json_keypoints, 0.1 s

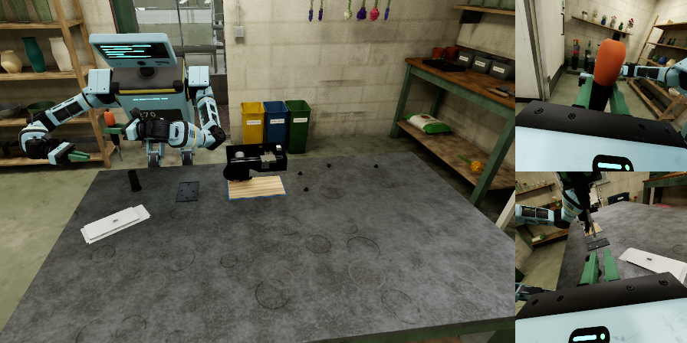R 527 -221 962, 17 97 -16, 99 -17 0, 12. L 530 -89 1090, -16 -99 0, -99 16 0, 29. Base. Camera 1692 387 1593, -84 9 -54, 10 99 0
{"right": {"points": [507.2, -338.0, 980.9, 511.6, -218.5, 962.0, 542.9, -223.9, 962.0]}, "left": {"points": [549.0, 29.0, 1089.7, 505.8, -85.6, 1090.0, 554.4, -93.4, 1090.2]}, "base": [0.0, 0.0, 0.000]}

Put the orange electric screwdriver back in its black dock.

{"right": {"points": [507.0, -337.9, 981.1, 511.5, -218.4, 962.2, 542.7, -223.8, 962.1]}, "left": {"points": [524.1, 37.6, 1053.0, 494.6, -79.1, 1053.4, 514.6, -82.4, 1053.5]}, "base": [0.0, 0.2, 0.000]}
